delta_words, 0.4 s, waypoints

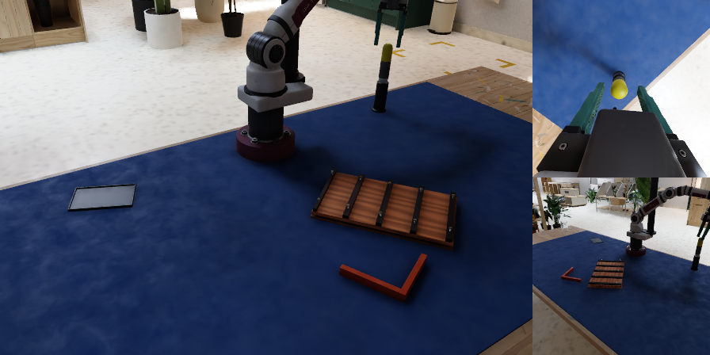R 388 420 1493, -7 98 -19, -95 0 33, 58. Camera 653, 0 53 85, 100 -1 0

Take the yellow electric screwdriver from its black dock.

R right 1 down 16
